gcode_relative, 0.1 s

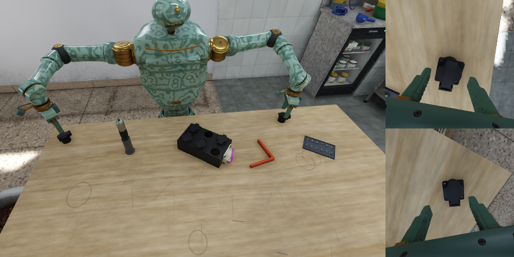R 354 -585 113, 0 0 -100, -78 -62 1, 65. L 332 604 70, -1 0 -100, -96 27 1, 65. Base. Camera 1097 -21 797, -69 9 -72, 12 99 1

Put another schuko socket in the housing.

T1 G91 G1 X-1.2 Y-1.9 Z-9.7 A0.1 B0.0 C-1.8 S65.1
